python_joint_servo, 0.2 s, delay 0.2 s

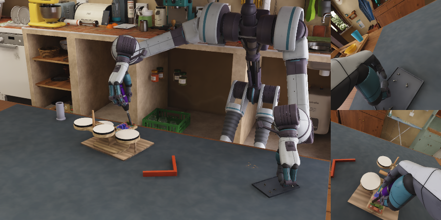R joints 46 66 -8 121 60 -80 46, 641 -399 954, -6 21 -98, 98 -17 -10, 24, tips 21 35 153, 33 78 154, 9 82 154. L joints 46 13 0 108 -3 -90 28, 753 330 789, 4 -2 -100, -88 -47 -3, 0, tips 24 -45 133, 27 -72 135, 8 -54 93. Torso joints 420. Base. Camera 2017 472 1547, -84 -41 -37, -44 90 0
right.servo_j([0.795, 1.148, -0.146, 2.103, 1.046, -1.396, 0.798])
right.gripper.move(0.024)
right.move_thumb(0.021, 0.035, 0.153)
right.move_index(0.033, 0.078, 0.154)
right.move_middle(0.009, 0.082, 0.154)
left.servo_j([0.800, 0.227, 0.001, 1.878, -0.059, -1.566, 0.489])
left.gripper.move(0.000)
left.move_thumb(0.024, -0.045, 0.133)
left.move_index(0.027, -0.072, 0.135)
left.move_middle(0.008, -0.054, 0.093)
torso.move(0.420)
base.move(0.000, 0.000, 0.000)

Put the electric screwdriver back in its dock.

right.gripper.move(0.010)
right.move_thumb(0.023, 0.060, 0.145)
right.move_index(0.031, 0.069, 0.151)
right.move_middle(0.009, 0.068, 0.148)
left.move_index(0.027, -0.071, 0.135)
left.move_middle(0.009, -0.055, 0.093)
